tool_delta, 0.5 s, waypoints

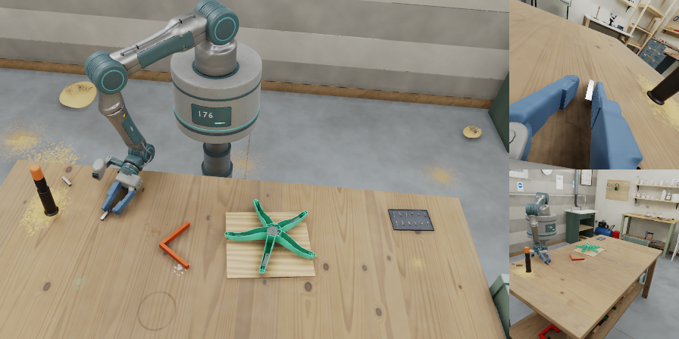R -450 1262 1063, -37 29 -88, -93 -7 37, 26. Base. Camera 1283, 4 70 71, 100 -6 0

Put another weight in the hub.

R497499501500500500486
